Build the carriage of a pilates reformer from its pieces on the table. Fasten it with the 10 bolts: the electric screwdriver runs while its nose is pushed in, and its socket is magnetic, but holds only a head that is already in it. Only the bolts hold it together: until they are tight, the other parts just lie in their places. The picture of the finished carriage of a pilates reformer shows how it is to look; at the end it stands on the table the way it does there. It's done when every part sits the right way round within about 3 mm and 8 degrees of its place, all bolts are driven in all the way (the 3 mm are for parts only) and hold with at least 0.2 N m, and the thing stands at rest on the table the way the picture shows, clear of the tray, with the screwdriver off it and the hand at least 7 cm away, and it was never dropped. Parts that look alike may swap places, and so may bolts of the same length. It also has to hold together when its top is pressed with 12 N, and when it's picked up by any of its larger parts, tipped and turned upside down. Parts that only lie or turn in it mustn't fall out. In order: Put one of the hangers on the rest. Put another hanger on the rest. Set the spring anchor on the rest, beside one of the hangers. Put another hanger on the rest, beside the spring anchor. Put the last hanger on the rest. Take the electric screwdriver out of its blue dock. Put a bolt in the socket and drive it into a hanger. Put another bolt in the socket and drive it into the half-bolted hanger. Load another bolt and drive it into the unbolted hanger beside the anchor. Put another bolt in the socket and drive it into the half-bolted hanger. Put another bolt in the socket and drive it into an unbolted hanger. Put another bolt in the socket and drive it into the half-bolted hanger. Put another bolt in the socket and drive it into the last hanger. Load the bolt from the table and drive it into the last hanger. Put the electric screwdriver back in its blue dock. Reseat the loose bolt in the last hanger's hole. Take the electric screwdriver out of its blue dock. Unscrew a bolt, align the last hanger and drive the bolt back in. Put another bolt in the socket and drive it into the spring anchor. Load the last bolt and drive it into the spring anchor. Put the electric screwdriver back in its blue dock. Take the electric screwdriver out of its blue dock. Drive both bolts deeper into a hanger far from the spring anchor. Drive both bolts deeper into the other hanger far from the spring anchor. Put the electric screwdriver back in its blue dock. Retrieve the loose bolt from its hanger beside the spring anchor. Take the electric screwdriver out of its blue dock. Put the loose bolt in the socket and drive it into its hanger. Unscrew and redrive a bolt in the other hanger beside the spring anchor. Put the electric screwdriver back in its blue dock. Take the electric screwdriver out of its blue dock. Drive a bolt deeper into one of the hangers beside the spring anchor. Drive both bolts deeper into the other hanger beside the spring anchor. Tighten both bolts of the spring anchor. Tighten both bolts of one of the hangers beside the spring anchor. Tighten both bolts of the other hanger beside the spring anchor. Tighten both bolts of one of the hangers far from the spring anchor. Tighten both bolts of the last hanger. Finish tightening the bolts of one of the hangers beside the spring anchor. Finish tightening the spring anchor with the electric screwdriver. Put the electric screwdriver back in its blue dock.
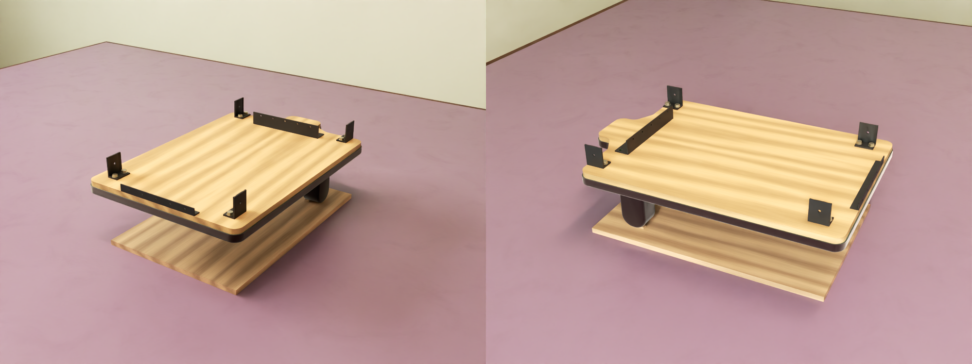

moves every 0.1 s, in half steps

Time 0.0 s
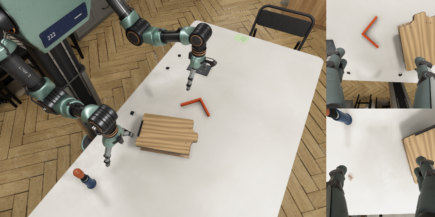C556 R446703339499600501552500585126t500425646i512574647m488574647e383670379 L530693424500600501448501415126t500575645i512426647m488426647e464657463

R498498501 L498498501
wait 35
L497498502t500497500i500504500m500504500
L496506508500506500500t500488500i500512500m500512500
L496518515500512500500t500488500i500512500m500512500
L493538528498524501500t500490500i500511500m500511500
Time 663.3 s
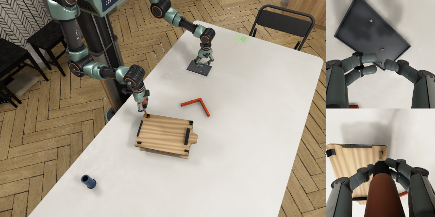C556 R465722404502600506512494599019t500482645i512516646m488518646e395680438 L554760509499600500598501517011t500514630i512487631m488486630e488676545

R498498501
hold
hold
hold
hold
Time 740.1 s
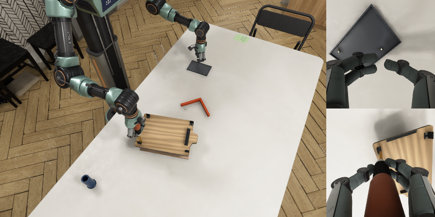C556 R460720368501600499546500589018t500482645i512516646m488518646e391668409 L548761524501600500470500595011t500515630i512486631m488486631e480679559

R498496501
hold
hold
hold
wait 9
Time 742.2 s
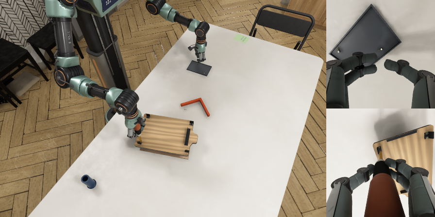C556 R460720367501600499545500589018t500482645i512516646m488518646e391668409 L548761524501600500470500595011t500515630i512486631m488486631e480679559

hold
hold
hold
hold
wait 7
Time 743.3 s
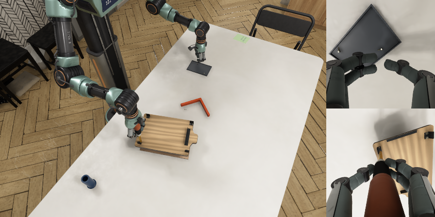C556 R460720367501600499545500589018t500482645i512516646m488518646e391668409 L548761524501600500470500595011t500515630i512486631m488486631e480679559

hold
R498498501
R497500500
R498502501
R497502502
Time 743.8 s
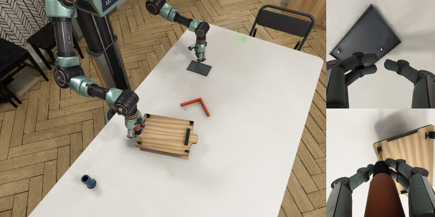C556 R460721367501600499545500589018t500482645i512516646m488518646e391668409 L548761524501600500470500595011t500515630i512486631m488486631e480679559

hold
R500498503
hold
R500498503
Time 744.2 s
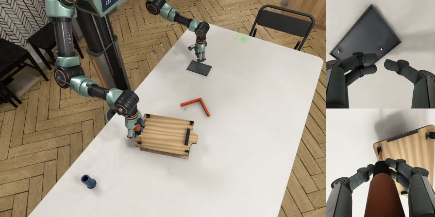C556 R460722367501600499545500589018t500482645i512516646m488518646e392669410 L548761524501600500470500595011t500515630i512486631m488486631e480679559

hold
hold
R498496501
R500498500
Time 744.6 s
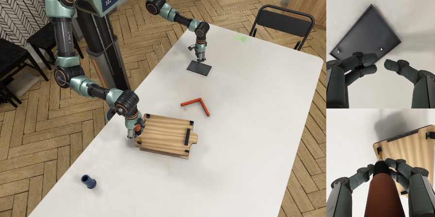C556 R460722367501600499545500589018t500482645i512516646m488518646e391669410 L548761524501600500470500595011t500515630i512486631m488486631e480679559

hold
R500498503
hold
hold
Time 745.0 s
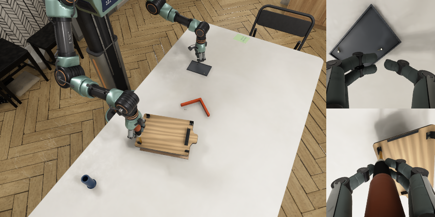C556 R460722367501600499545500589018t500482645i512516646m488518646e392669410 L548761524501600500470500595011t500515630i512486631m488486631e480679559

hold
hold
hold
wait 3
R498496504
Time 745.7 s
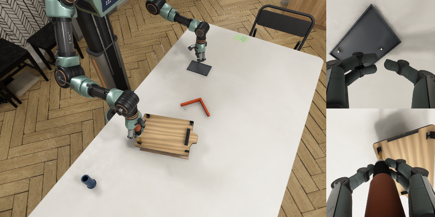C556 R460722367501600499545500589018t500482645i512516646m488518646e392669410 L548761524501600500470500595011t500515630i512486631m488486631e480679559

R499496506
R502498506
R504498505
hold
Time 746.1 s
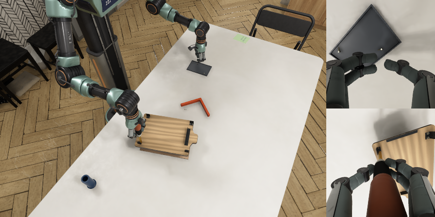C556 R461722368501600499545500589018t500482645i512516646m488518646e392669410 L548761524501600500470500595011t500515630i512486631m488486631e480679559

R500498503
R500498503
hold
hold
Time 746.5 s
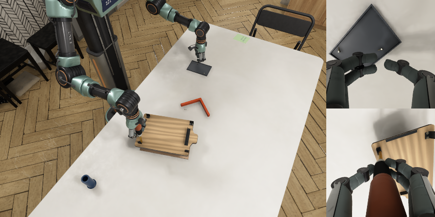C556 R461722368501600499545500589018t500482645i512516646m488518646e392669411 L548761524501600500470500595011t500515630i512486631m488486631e480679559

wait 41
Rt500530484
hold
hold
hold
hold
hold
hold
hold
hold
hold
hold
hold
hold
hold
hold
R500496503
R501496504
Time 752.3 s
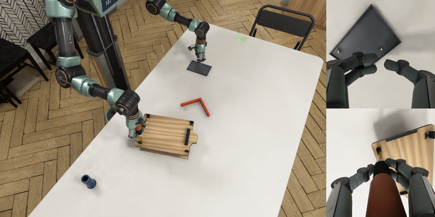C556 R461722368501600499545500589018t500482645i512516646m488518646e392669411 L548761524501600500470500595011t500515630i512486631m488486631e480679559

hold
R500498503
R497498502m500471485
R497498502
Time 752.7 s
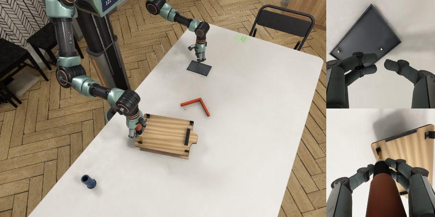C556 R461723368501600499545500589018t500482645i512516646m488518646e393669411 L548761524501600500470500595011t500515630i512486631m488486631e480679559

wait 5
R498498501
hold
hold
hold
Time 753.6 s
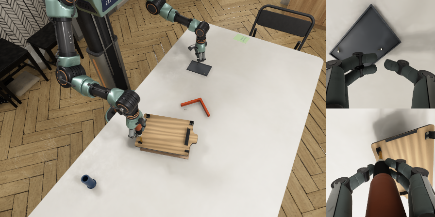C556 R461723368501600499545500589018t500482645i512516646m488518646e392669411 L548761524501600500470500595011t500515630i512486631m488486631e480679559

hold
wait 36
R500498500
hold
R500498497
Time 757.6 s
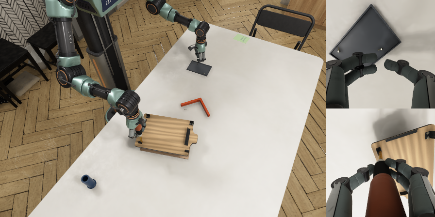C556 R461723368501600499545500589018t500482645i512516646m488518646e393669411 L548761524501600500470500595011t500515630i512486631m488486631e480679559

hold
R500496497
R500498500
R500498500
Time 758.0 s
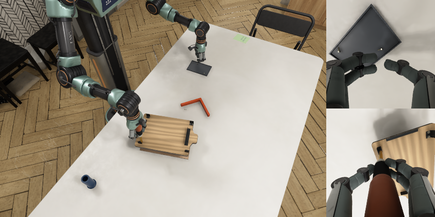C556 R461723368501600499545500589018t500482645i512516646m488518646e393669411 L548761524501600500470500595011t500515630i512486631m488486631e480679559

R498498501
R497498502
R496498505
R496498505
R496498505
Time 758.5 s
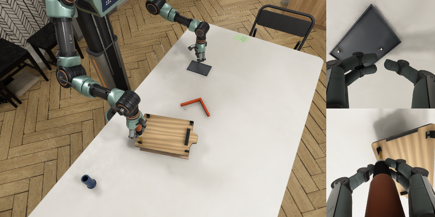C556 R461723368501600499545500589018t500482645i512516646m488518646e393669411 L548761524501600500470500595011t500515630i512486631m488486631e480679559

hold
hold
hold
hold
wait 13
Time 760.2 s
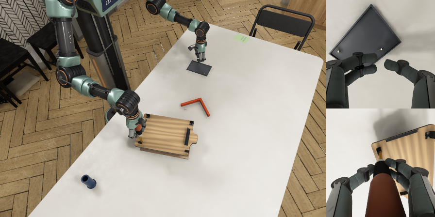C556 R461723368501600499545500589018t500482645i512516646m488518646e393669411 L548761524501600500470500595011t500515630i512486631m488486631e480679559

hold
hold
hold
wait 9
R500500503
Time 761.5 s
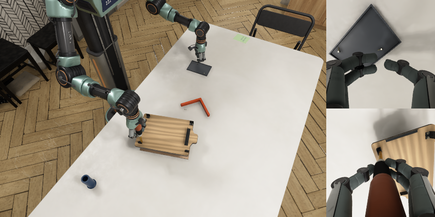C556 R461723368501600499545500589018t500482645i512516646m488518646e393669411 L548761524501600500470500595011t500515630i512486631m488486631e480679559

R498506504
R498510504
R497512502
R498512501
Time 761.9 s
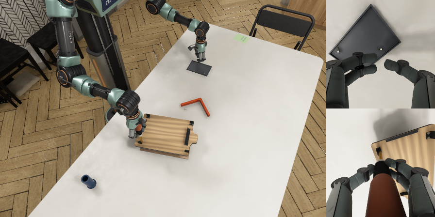C556 R461724368501600499545501589018t500482645i512516646m488518646e393670411 L548761524501600500470500595011t500515630i512486631m488486631e480679559

hold
R500510503
hold
R497510502
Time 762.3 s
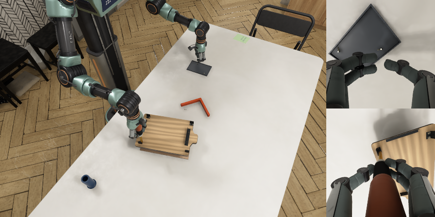C556 R461724368501600499545501589018t500482645i512516646m488518646e393670412 L548761524501600500470500595011t500515630i512486631m488486631e480679559

hold
R496510501
hold
hold
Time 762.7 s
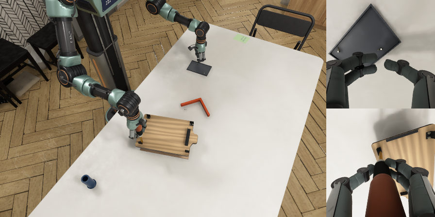C556 R461725368501600499545500589018t500482645i512516646m488518646e393670412 L548761524501600500470500595011t500515630i512486631m488486631e480679559

R497500502
R496494501
R496490501 L498498501
R496490501
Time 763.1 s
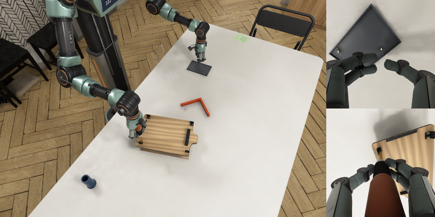C556 R461724368501600499545500589018t500482645i512516646m488518646e393670411 L548761524501600500470500595011t500515630i512486631m488486631e480679559

R498492501
hold
hold
R500498503
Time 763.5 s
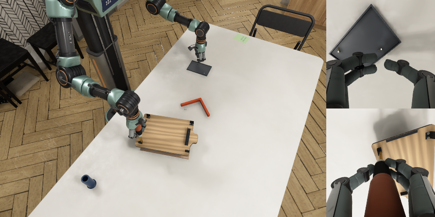C556 R461723368501600499545500589018t500482645i512516646m488518646e392669411 L548761524501600500470500595011t500515630i512486631m488486631e480679559

R498504501
R498510501
R498512501
R498512501
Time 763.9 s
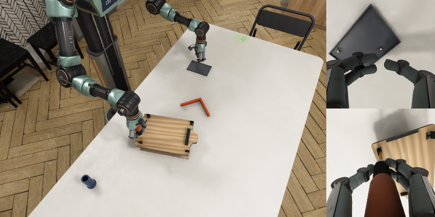C556 R461724368501600499545500589018t500482645i512516646m488518646e393670411 L548761524501600500470500595011t500515630i512486631m488486631e480679559

R498510501
hold
R497508502
R497508502
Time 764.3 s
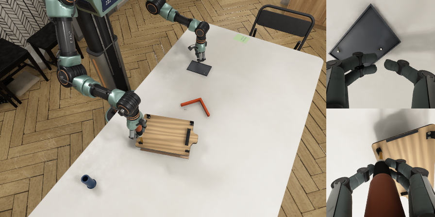C556 R461725368501600499545500589018t500482645i512516646m488518646e393670412 L548761524501600500470500595011t500515630i512486631m488486631e480679559

R497508502
R497508502
R497508502
R497506502
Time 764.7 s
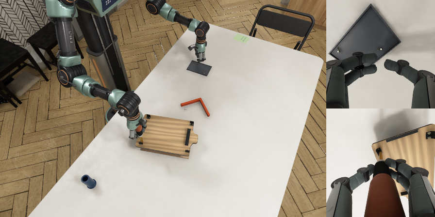C556 R461725368501600499545500589018t500482645i512516646m488518646e393670412 L548761524501600500470500595011t500515630i512486631m488486631e480679559

R497498502
R497492502
R497490502
R497490502i500478490
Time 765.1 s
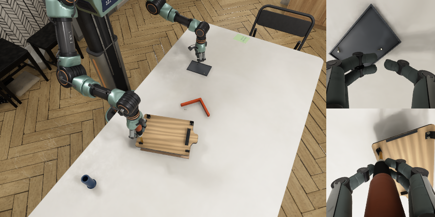C556 R461724368501600499545500589018t500482645i512516646m488518646e393670411 L548761524501600500470500595011t500515630i512486631m488486631e480679559

hold
hold
hold
hold
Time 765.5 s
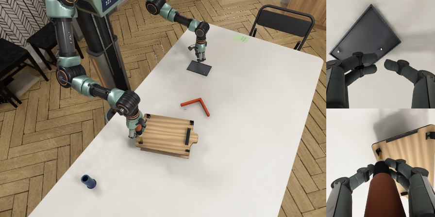C556 R461724368501600499545500589018t500482645i512516646m488518646e392670411 L548761524501600500470500595011t500515630i512486631m488486631e480679559

hold
hold
hold
hold
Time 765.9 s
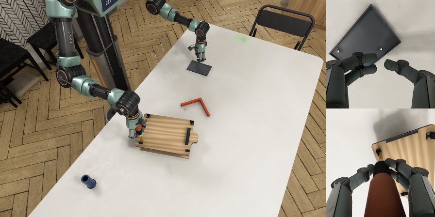C556 R461724368501600499545500589018t500482645i512516646m488518646e392670411 L548761524501600500470500595011t500515630i512486631m488486631e480679559

hold
hold
hold
hold
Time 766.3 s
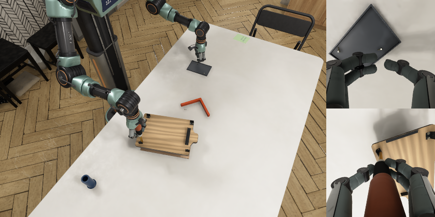C556 R461724368501600499545500589018t500482645i512516646m488518646e392670411 L548761524501600500470500595011t500515630i512486631m488486631e480679559

hold
hold
hold
hold
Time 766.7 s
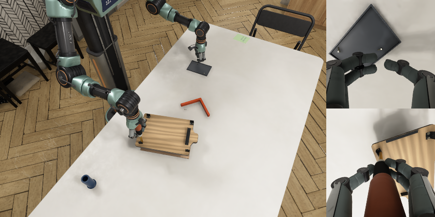C556 R461724368501600499545500589018t500482645i512516646m488518646e392670411 L548761524501600500470500595011t500515630i512486631m488486631e480679559

hold
R498496501
hold
hold
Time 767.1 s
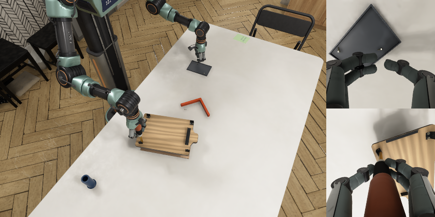C556 R461724368501600499545500589018t500482645i512516646m488518646e392670411 L548761524501600500470500595011t500515630i512486631m488486631e480679559

hold
R498494501
hold
R498492501
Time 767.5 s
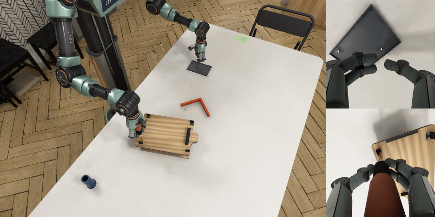C556 R461723368501600499545500589018t500482645i512516646m488518646e392669411 L548761524501600500470500595011t500515630i512486631m488486631e480679559

hold
R500490503
R500488503
R500488503
